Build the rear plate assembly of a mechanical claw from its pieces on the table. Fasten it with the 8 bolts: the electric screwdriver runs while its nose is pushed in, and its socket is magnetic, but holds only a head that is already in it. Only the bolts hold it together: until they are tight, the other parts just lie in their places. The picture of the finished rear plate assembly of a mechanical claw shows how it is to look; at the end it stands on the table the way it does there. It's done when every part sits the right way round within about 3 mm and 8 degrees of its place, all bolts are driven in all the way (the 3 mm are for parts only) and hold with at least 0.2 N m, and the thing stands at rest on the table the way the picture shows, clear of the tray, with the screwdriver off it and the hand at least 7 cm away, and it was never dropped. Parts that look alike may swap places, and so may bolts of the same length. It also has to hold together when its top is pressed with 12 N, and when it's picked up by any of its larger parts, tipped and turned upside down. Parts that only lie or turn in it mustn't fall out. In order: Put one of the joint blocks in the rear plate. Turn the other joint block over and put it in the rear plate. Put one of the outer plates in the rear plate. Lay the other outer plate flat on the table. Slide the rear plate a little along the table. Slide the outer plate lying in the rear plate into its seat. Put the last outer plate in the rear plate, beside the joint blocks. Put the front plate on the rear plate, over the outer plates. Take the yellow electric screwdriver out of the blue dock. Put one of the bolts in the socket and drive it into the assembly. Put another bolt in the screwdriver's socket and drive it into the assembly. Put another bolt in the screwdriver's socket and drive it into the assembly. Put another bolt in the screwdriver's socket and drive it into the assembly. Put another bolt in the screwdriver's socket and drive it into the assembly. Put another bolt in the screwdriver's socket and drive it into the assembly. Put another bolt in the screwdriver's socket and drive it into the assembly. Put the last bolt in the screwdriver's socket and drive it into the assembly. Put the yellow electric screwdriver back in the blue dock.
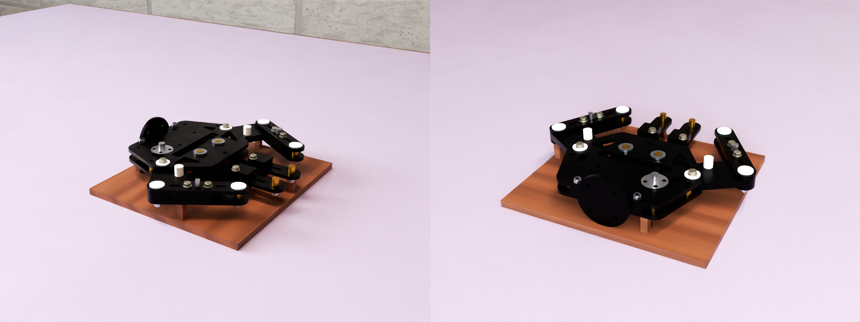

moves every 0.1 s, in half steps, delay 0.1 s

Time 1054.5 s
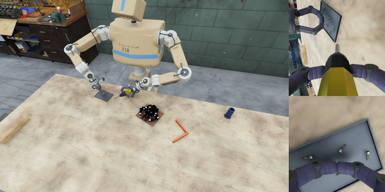C547 R398723467528596501555485418000t500493630i500505629e349638507 L446705448414551502551586498028t500523630i500479630e561656444

R498496501509536496500 L462508533501500512500
R498496501511536494500 L462506533500500513500
R497496502511536494500 L464508532500500513500
R497496500512536496500 L464508532501500512500
R497496500512536496500 L462508533501500512500
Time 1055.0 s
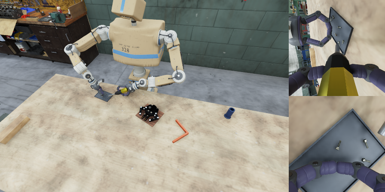C547 R397723466532595500527491404000t500493630i500505629e348638509 L436707456409542502542591499028t500523630i500479630e555663447

R500496500512536496500 L463508530498500511500
R498496501509532496500e498498504 L467508530500500510500
R498496501509528496500 L474506525502500509500
R501494502506518498500 L485504516499500506500
hold
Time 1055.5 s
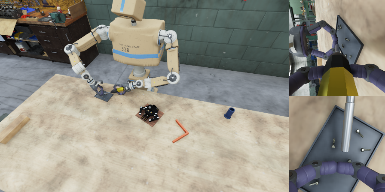C547 R396722466535594499497501400000t500493630i500505629e348639511 L426710463406533502533594499028t500523630i500479630e547672454

hold
hold
R501498502
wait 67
L506494501
Rt500502498i500497498 L521486502
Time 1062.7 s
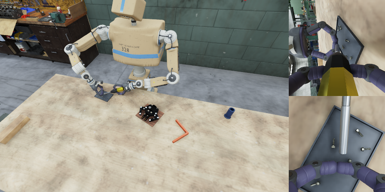C547 R396722466535594499497501400000t500493630i500505629e348639511 L426710463406533502533594499028t500523630i500479630e547672454

Rt500498500i500502500 L544476502e539484486
Rt500495500i500506501 L567464502
R503494500498498501500t500501500i500500501 L584458502
R504480502495484506500t500503499i500497499 L592454503
R506464505490468510500t500504499i500494498 L591456504
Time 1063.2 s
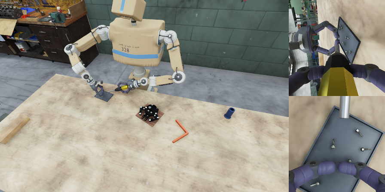C547 R397722466534594499499500400000t500491630i500508630e348638510 L442703463406534502534594499028t500523630i500479630e565666452

R509446506485448516500t500501499i500497499e502452473 L568464504
R510432507481434522500t500498500i500501500e509422458 L548474504
R510424507484424525500t500497501i500504501e517398450 L527486502
R510420507488422527500t500496501i500505501e529390448 Le506490498
R509424508492424526500e540392453
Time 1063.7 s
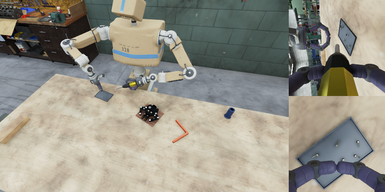C547 R399707468517598500552490415001t500490630i500508630e350618501 L455697464406533502533594499028t500523630i500479630e575661453

R510426507495428524500e546398461
R509444508499442518500
R506460505501458512500e531448482
R503478500502478506500
hold
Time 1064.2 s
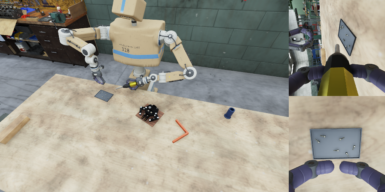C547 R400692469501600501588500453006t500488630i500511631e359600495 L455697464406533502533594499028t500523630i500479630e575660453

hold
hold
R502496503
hold
hold
hold
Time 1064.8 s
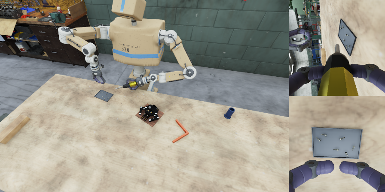C547 R400692469501600501588500453006t500488630i500511631e359600495 L455697464406533502533594499028t500523630i500479630e575660453

hold
hold
hold
Li500523487
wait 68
R501502502500492500500 L503486500
R501510502500476500500 L508466497
R501520502500458500500 L516442491
R504528502498440501500 L524420482500500497500
R507534502497426500500 L538412474500500487500
